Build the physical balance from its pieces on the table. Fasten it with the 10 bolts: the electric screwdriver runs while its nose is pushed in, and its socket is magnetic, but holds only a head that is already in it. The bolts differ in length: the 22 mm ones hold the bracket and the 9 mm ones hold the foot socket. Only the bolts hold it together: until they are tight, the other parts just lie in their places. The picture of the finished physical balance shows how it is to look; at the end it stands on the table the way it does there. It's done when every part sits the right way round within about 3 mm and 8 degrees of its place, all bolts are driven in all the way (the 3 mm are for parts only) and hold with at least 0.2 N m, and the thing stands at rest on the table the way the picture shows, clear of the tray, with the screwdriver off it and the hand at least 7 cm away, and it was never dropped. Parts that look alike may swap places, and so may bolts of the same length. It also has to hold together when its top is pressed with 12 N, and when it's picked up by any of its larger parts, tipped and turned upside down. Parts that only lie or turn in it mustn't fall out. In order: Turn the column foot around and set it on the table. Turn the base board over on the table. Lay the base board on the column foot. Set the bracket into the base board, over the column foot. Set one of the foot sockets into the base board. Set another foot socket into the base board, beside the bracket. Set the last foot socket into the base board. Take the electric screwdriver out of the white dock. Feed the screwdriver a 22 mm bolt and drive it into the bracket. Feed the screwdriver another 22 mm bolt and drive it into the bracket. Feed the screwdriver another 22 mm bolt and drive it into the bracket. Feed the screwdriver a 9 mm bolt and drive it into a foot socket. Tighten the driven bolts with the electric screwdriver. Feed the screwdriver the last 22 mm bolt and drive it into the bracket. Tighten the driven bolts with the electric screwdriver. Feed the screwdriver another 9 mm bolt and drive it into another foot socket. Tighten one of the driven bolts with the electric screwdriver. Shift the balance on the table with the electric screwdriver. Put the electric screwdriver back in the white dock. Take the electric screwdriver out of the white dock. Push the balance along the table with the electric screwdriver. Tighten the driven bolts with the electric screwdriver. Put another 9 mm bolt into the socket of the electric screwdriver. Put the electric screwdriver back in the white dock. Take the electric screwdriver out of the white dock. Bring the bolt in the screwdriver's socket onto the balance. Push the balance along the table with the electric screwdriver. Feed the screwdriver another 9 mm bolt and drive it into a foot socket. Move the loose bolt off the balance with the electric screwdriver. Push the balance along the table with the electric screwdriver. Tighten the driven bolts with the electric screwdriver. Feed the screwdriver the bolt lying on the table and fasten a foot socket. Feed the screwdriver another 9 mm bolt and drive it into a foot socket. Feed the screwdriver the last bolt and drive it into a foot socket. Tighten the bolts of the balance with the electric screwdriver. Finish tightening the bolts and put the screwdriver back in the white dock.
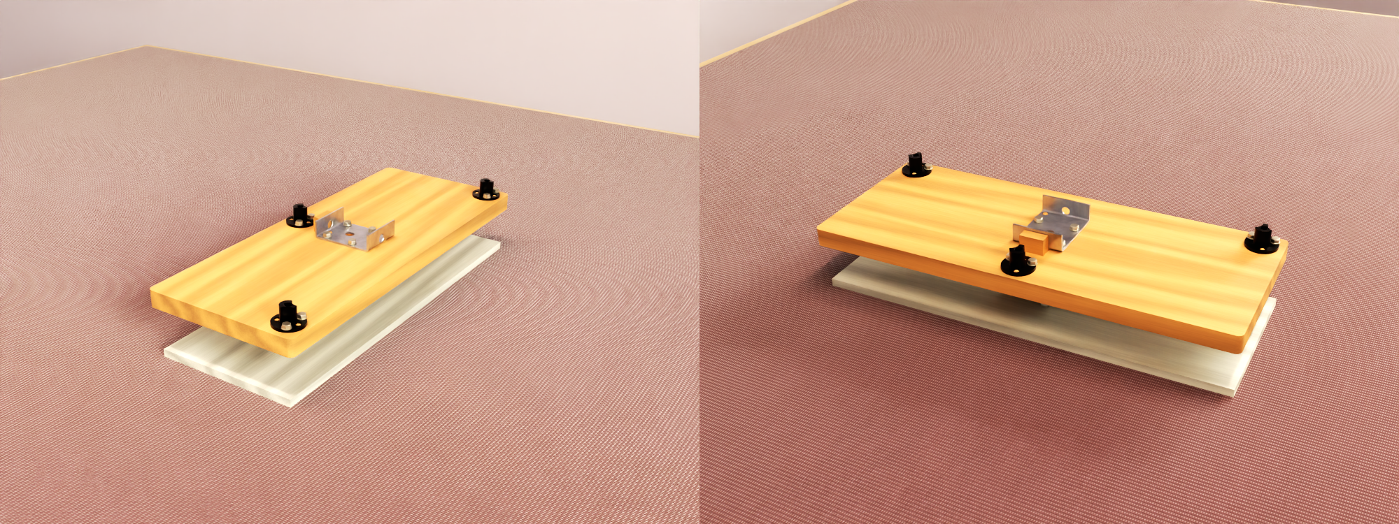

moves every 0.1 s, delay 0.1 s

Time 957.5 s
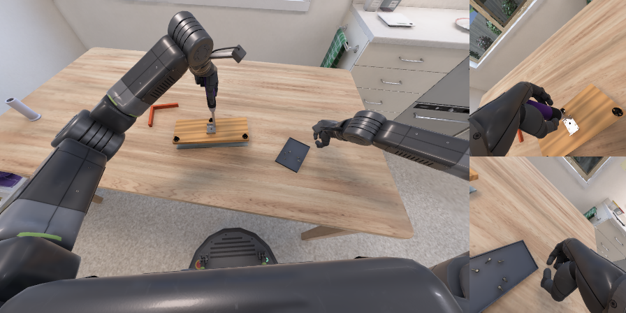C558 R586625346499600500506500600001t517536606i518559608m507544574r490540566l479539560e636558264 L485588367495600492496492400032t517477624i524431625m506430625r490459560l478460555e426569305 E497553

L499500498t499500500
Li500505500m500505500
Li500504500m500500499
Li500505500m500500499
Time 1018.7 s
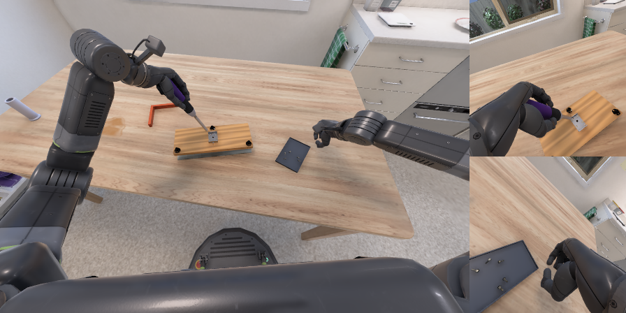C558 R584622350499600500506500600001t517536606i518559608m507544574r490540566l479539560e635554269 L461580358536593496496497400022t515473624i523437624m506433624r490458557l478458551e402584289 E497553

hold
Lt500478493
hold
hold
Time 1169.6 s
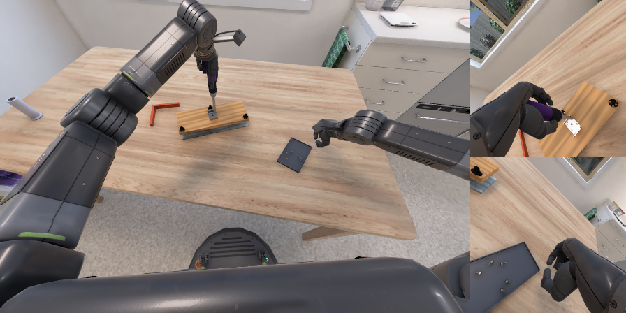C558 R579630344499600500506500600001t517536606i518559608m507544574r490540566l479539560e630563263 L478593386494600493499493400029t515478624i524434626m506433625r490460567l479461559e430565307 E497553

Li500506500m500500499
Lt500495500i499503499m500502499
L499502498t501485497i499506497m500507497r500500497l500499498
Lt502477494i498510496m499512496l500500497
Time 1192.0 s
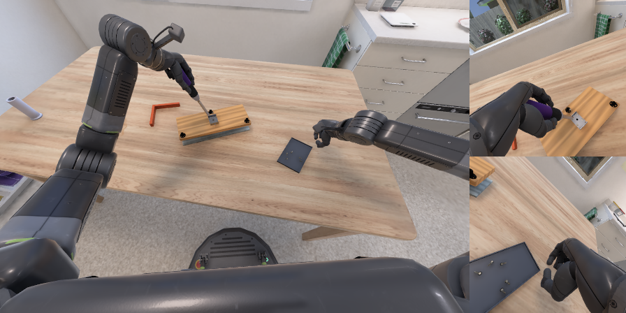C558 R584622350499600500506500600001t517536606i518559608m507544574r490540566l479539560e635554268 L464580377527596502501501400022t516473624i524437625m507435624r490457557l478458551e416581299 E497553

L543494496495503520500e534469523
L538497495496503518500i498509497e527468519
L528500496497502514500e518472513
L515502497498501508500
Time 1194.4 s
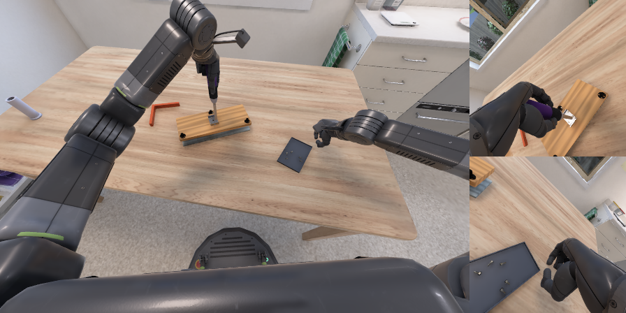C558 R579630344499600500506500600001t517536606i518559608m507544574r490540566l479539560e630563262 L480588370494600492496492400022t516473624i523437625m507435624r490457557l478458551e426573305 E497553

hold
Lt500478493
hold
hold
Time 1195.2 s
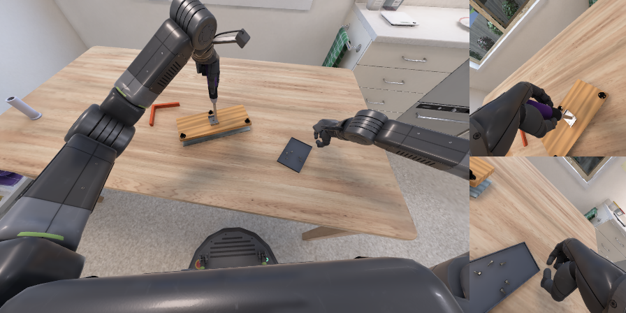C558 R579630344499600500506500600001t517536606i518559608m507544574r490540566l479539560e630563262 L480588370494600492496492400022t516473624i523437625m507435624r490457557l478458551e426573305 E497553

hold
hold
hold
hold
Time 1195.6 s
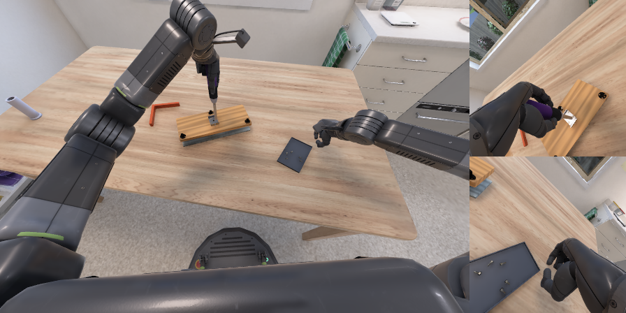C558 R579630344499600500506500600001t517536606i518559608m507544574r490540566l479539560e630563262 L480588370494600492496492400022t516473624i523437625m507435624r490457557l478458551e426573305 E497553

hold
hold
hold
hold
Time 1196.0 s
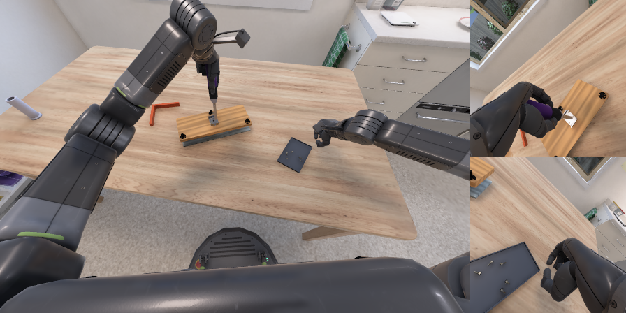C558 R579630344499600500506500600001t517536606i518559608m507544574r490540566l479539560e630563262 L480588370494600492496492400022t516473624i523437625m507435624r490457557l478458551e426573305 E497553

L500499500
L502500501e501495501
L503503502
L502504502e499495500
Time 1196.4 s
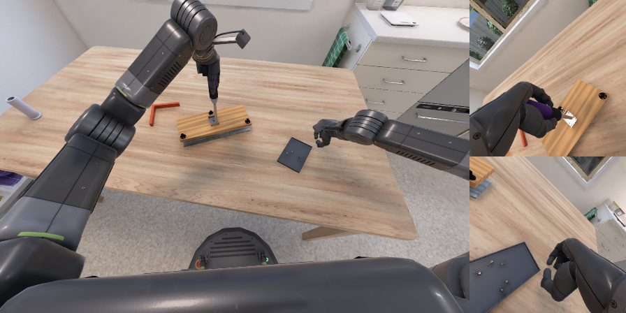C558 R579630344499600500506500600001t517536606i518559608m507544574r490540566l479539560e630563262 L481588370494600492496492400022t516473624i523437625m507435624r490457557l478458551e426572305 E497553

L502506500
L500504499
L500504498
L499501499i499509497
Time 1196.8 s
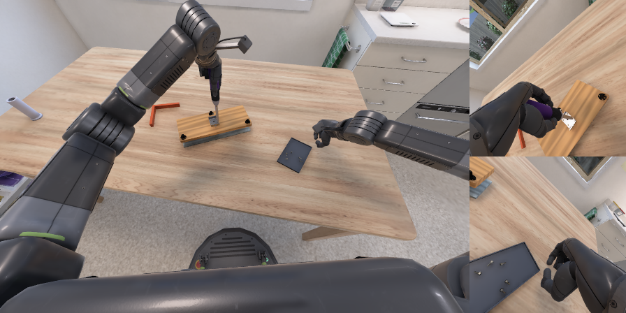C558 R583622350499600500506500600001t517536606i518559608m507544574r490540566l479539560e634554268 L486583377494600492496492400022t516473624i523437625m507435624r490457557l478458551e430564310 E497553

hold
hold
hold
hold
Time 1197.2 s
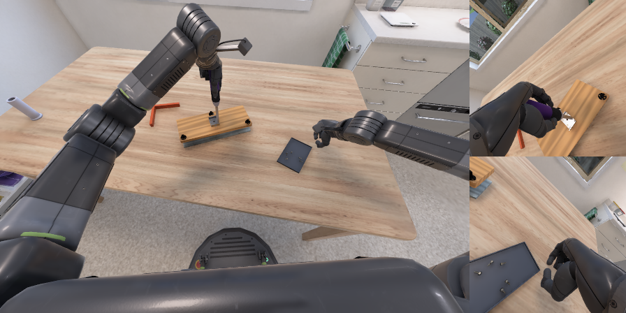C558 R583622350499600500506500600001t517536606i518559608m507544574r490540566l479539560e634554268 L486584377494600492496492400022t516473624i524437625m507435624r490457557l478458551e430564310 E497553

hold
L499500498t500474490i498511496m499511495
L499505498t501471489i498512496m499513495
L499509498t501470489i498513496
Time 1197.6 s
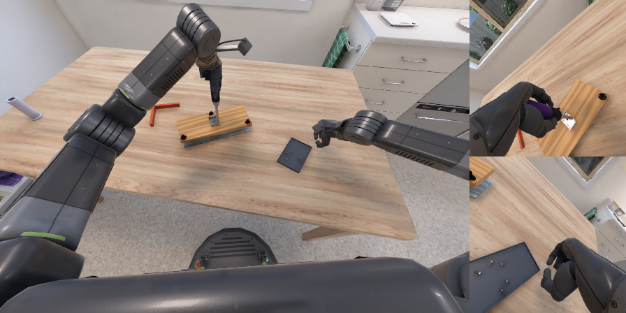C558 R583622350499600500506500600001t517536606i518559608m507544574r490540566l479539560e634554268 L486584377495600492496492400022t516473624i523437625m506435624r490457557l478458551e430564310 E497553

L499512498
L499511499
L498511499499500501500t501470488i498512495
hold
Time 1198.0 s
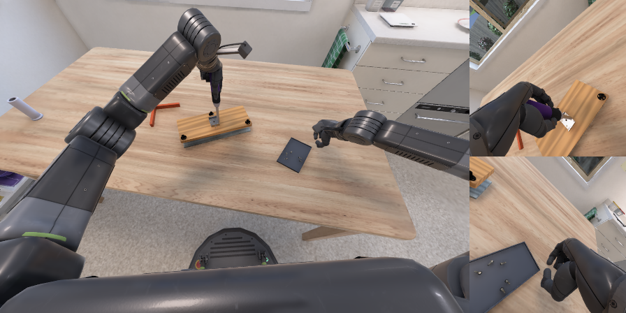C558 R583622350499600500506500600001t517536606i518559608m507544574r490540566l479539560e634554269 L486585377495600493496493400022t516473624i523437625m506435624r490457556l478458551e430566310 E497553

Lt503469488
hold
hold
hold
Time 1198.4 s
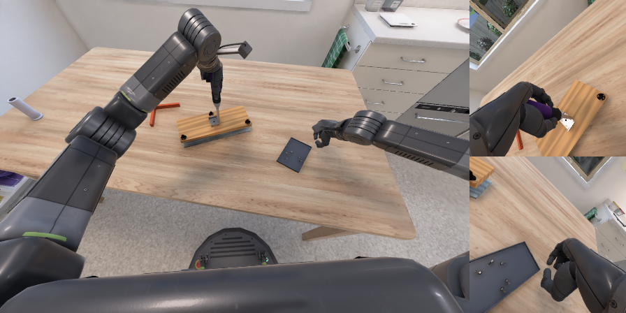C558 R583623348499600500506500600001t517536606i518559608m507544574r490540566l479539560e635556267 L486586374495600493497493400021t517473624i523437624m506435624r490457556l478458551e430567307 E497553

L497511499
hold
L497511498
hold
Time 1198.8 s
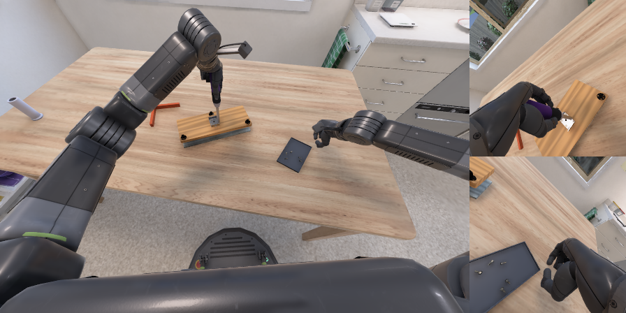C558 R583623348499600500505500600001t517536606i518559608m507544574r490540566l479539560e635556267 L486586374495600493497493400021t518473624i523437624m506435624r490457556l478458551e430567307 E497553

hold
hold
hold
L498510499t496471488
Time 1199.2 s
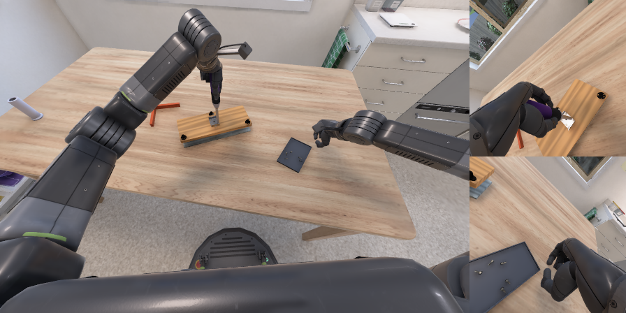C558 R583623348499600500506500600001t517536606i518559608m507544574r490540566l479539560e635556267 L486587374494600493497493400020t522472624i523438624m505436624r490457556l478458551e430567307 E497553

Lt493473489
Lt491477490
Lt492477490
Lt490477491i498515496m500515495
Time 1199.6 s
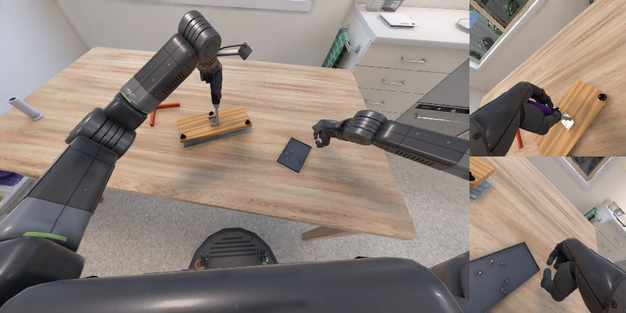C558 R583623348499600500506500600001t517536606i518559608m507544574r490540566l479539560e635556267 L486587374495600493498493400011t529464621i523439623m505437624r490458556l478458551e430567307 E497553

Lm500515494
L498509498
L497511497t490477490
L497511497t491476489i498512495m500513494
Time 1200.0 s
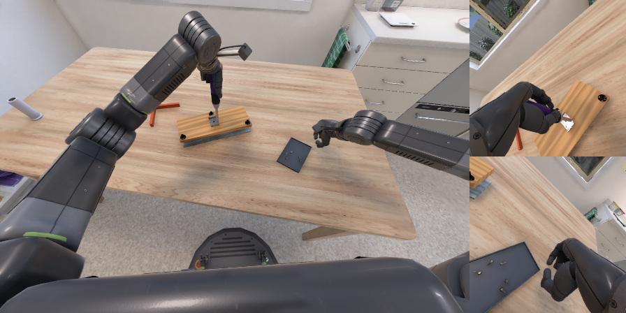C558 R583622350499600500506500600001t517536606i518559608m507544574r490540566l479539560e634554269 L486586377495600494496494400009t529464622i523441624m505438624r489457556l478458551e429566310 E497553

hold
hold
L497512498t491477490
hold
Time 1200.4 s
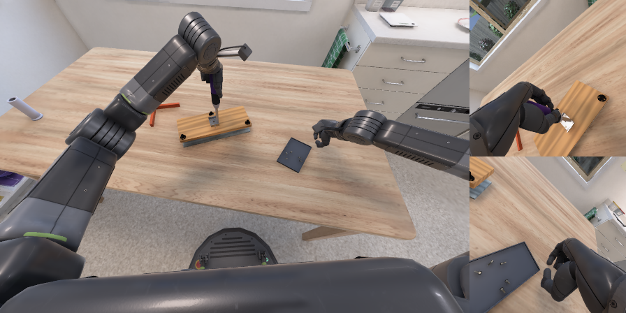C558 R583623348499600500506500600001t517536606i518559608m507544574r490540566l479539560e635556267 L486587374495600494497494400008t529463621i523441624m505438624r489457556l478458551e429568307 E497553

hold
hold
hold
hold
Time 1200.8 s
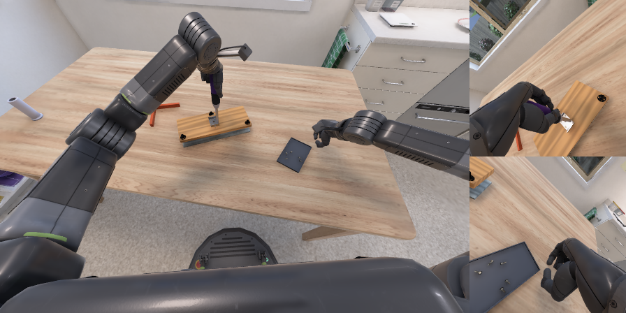C558 R583623348499600500506500600001t517536606i518559608m507544574r490540566l479539560e635556267 L486587374495600494496494400007t529462621i523442624m505438624r489457556l478458551e429568307 E497553

L496511497t490480491i499511496m501513495e513522496
L496508497t490482492i499510496m501512495
L496505497t490483493m501511495e504506499
L497503498t489484494i498509497
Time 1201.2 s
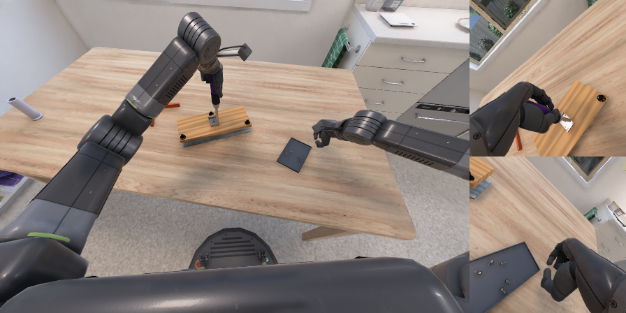C558 R583622350499600500506500600001t517536606i518559608m507544574r490540566l479539560e634554269 L486586377496600494496494400006t529461621i523442624m505437624r489457556l478458551e432571309 E497553

L497502498t489485494i498508497m500511495e496492502
L497502497
Lt489486495
hold
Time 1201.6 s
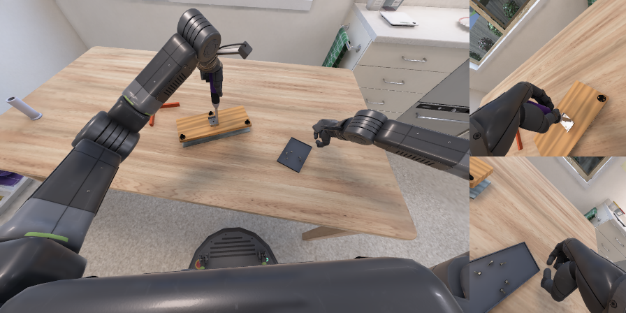C558 R579630344499600500506500600001t517536606i518559608m507544574r490540566l479539560e630563263 L482593371495600494496494400006t530461621i523442624m506437624r489457556l478458551e426576304 E497553

Lm499511496
hold
hold
Li499507497
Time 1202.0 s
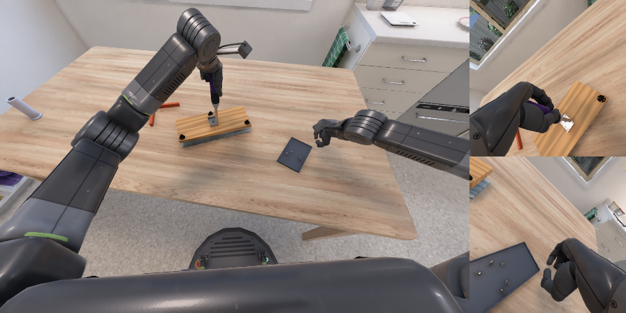C558 R579630344499600500506500600001t517536606i518559608m507544574r490540566l479539560e630563262 L482593371496600494496494400006t529461621i523442624m505437625r489457556l478458551e426576304 E497553

hold
hold
Lt490485495i499509498m500513495
hold
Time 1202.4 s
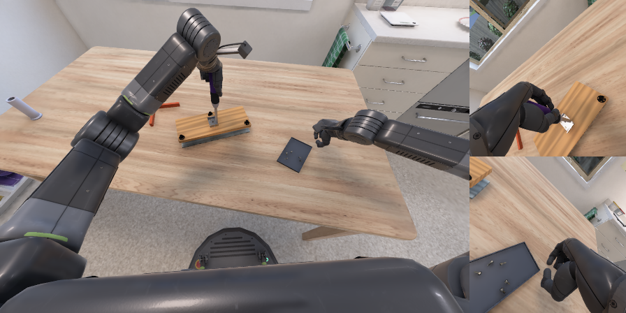C558 R579630344499600500506500600001t517536606i518559608m507544574r490540566l479539560e630563262 L482593371495600494496493400005t529460621i523443624m505437625r489457556l478458551e426576304 E497553

hold
hold
Lt488491497i498510496m501513495
L498505498t494493498i498508497m501511496
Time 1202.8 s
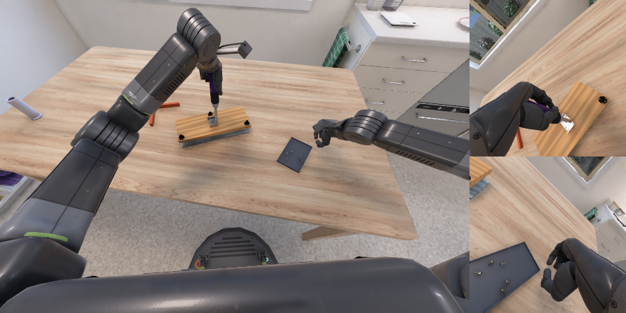C558 R579630344499600500506500600001t517536606i518559608m507544574r490540566l479539560e630563263 L482593371495600494497494400001t530456620i524443625m505438625r489458556l478458551e427576304 E497553

L498504498t496497499i499503499m500504498r500500499
L498503497t500499499i500499500m499500499r500501500
L498500495t499501500i500499500m499499500
L497499493498501501500t498504501i500498500m499498500e495494500
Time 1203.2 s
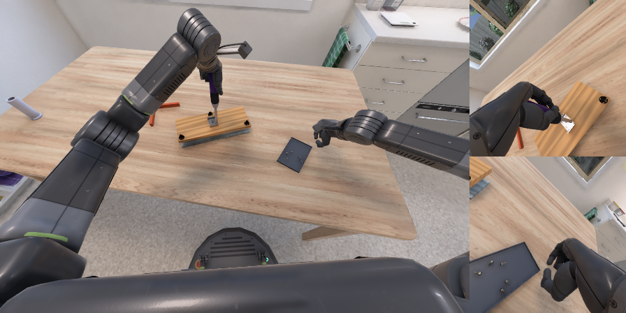C558 R579630344499600500506500600001t517536606i518559608m507544574r490540566l479539560e630563263 L482593371495600494497494400000t533454619i524442625m505437625r489459556l478458550e427576304 E497553

L496499494t497504501i500499500m500498500
L497501497499501501500t496507502i500495500m500496500r500500501l500500501e495492501
L498502499t489516504i500490500m501492500r501501504l501501503
L498503499t486521504i500489499m501493500r501501505l501503504
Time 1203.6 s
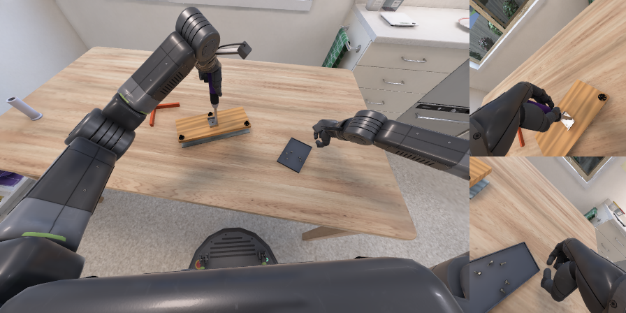C558 R583622350499600500506500600001t517536606i518559608m507544574r490540566l479539560e634554268 L485585375494600493496493400009t532459620i524437625m505433625r489459556l478458551e429566310 E497553

Lt483521503i499494500m501498500r501500509l500501504
L499504499t484514501i499499500m501502500r501500509l500501502
Lt486508500r501499508l500500502
Lt491503499r501499506
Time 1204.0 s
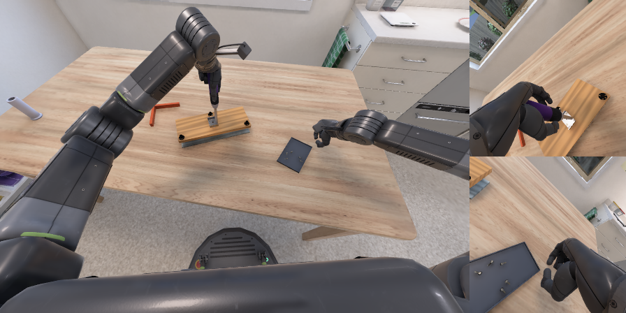C558 R579630344499600500506500600001t517536606i518559608m507544574r490540566l479539560e630563263 L481593370493600493496493400041t512485624i524428625m506428625r490460566l478461556e424574304 E497553

Lt496499499i500501500l501500502
Lt500496500r500499502
Lt502495501r500499502l501500503
Lt504494501r500500499l500500502
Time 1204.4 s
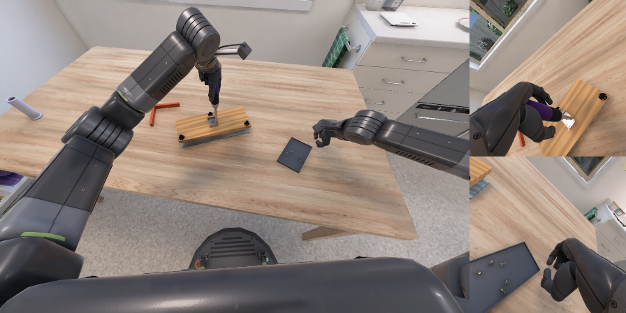C558 R579630344499600500506500600001t517536606i518559608m507544574r490540566l479539560e630563263 L481593370493600493496493400040t507484624i523429625m506429625r491459571l479461558e424574304 E497553

Lt504495500r500501499
L499502498t504495500r500501498
Lt503496500r500501498
L499501499t503497500m500501500r499500496
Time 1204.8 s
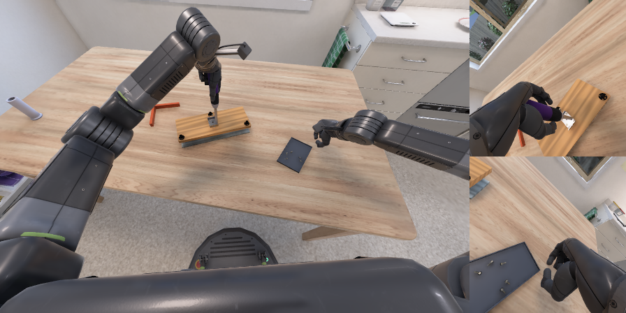C558 R579630344499600500506500600001t517536606i518559608m507544574r490540566l479539560e630563263 L481593370493600493496493400034t513478624i523429625m506429625r491460570l479461559e424574304 E497553

Lt502499500
L500501498t501500500i500504500m500504500
L500502497m500505500r500500499
L499502497i500504500m500505500
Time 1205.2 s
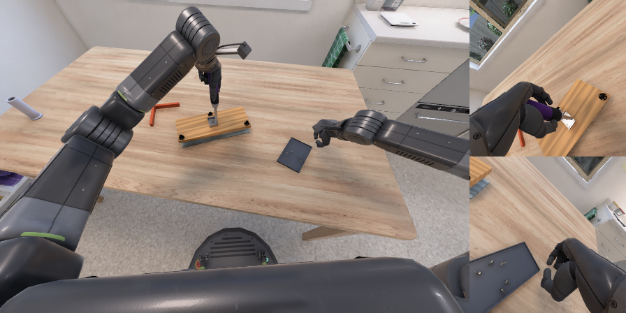C558 R579630344499600500506500600001t517536606i518559608m507544574r490540566l479539560e630563263 L481593370493600493496493400031t515477624i523430625m506431625r490460567l479461559e424573304 E497553

Li500504500m500505500
L499501498i500504500m500500499
Li500504500m500499499
Lt500495500i500501500m500504499
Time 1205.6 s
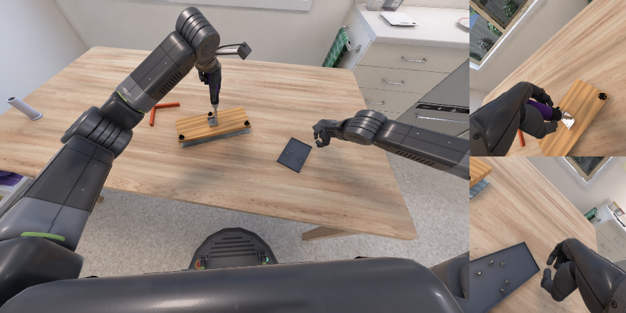C558 R579630344499600500506500600001t517536606i518559608m507544574r490540566l479539560e630563263 L481593369493600493496493400028t515478624i524435625m506434626r490460566l479461559e424574304 E497553

Lt501486497i499505498m500509498r500500497l500500498
Lt502477494i498510497m499513496
Lt502476492i498512496m499514494r500500497l501500497
Lr500500497
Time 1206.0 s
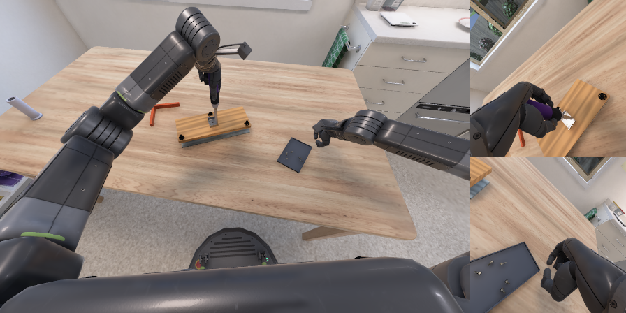C558 R579630344499600500506500600001t517536606i518559608m507544574r490540566l479539560e630563262 L481593369493600493496493400023t515474624i523436625m506435625r490460564l478461558e424574304 E497553

Lr500500497l501499498e513518498
Lm500513495r500500497l501499498
L497502498500500499500r500500497l500500498
L493501497501500497500t501478493l500500498e490502497
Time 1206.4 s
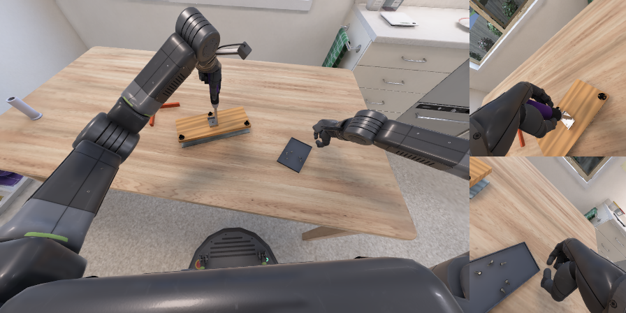C558 R579630344499600500506500600001t517536606i518559608m507544574r490540566l479539560e630563263 L481593369493600493496493400022t515474624i523437625m506435625r490460561l479460555e427578304 E497553

L489502495501500493500r500499497l500500498
L486501494502500491500l500499498
L484502494502500490500r500499497l500499498
L484502493502500489500r500499498
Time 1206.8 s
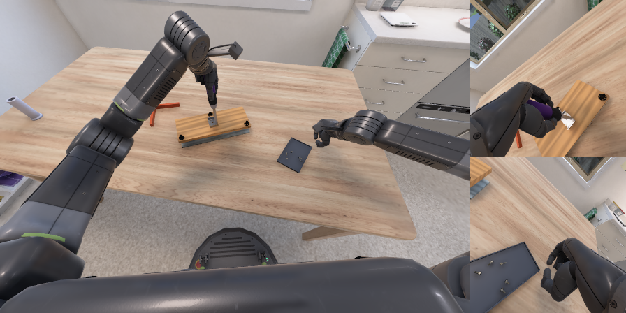C558 R583622350499600500506500600001t517536606i518559608m507544574r490540566l479539560e634554269 L482585374501600496495496400022t515474624i523437625m506435625r490460559l479460553e425572307 E497553

L484503493502500489500r500499498l500499499
L484504493502500489500
L484504494502500490500r500499499
L484505494502500490500
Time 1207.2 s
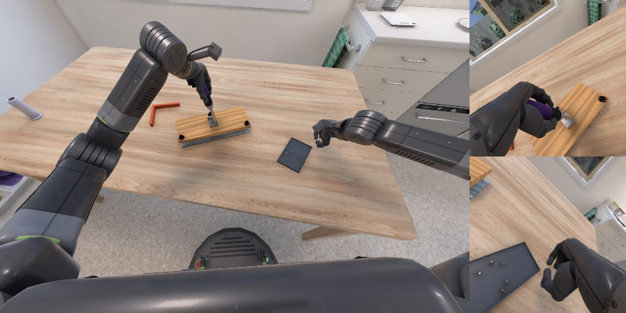C558 R579630344499600500506500600001t517536606i518559608m507544574r490540566l479539560e630563263 L473593366516599500495501400022t515474624i523437625m506435625r490459557l478458551e413587296 E497553

L485506494502500490500r500499499
L485506494501500490500t500478493e482512483
L488503495501500493500r500499499
L493499497500500496500
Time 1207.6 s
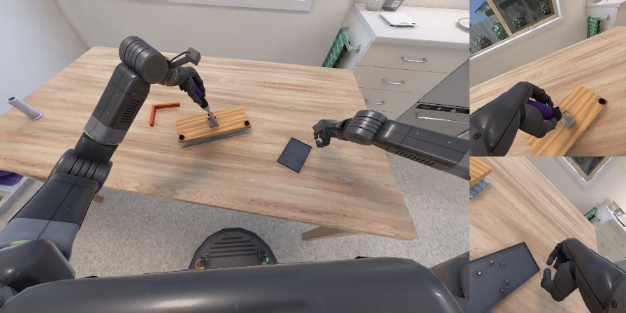C558 R583621350499600500506500600001t517536606i518559608m507544574r490540566l479539560e634554269 L471586370529595504496506400022t515474624i524437625m506435625r490458557l478458551e410584295 E497553

L496493498r500499499
L497486498
L497482498
L498482499
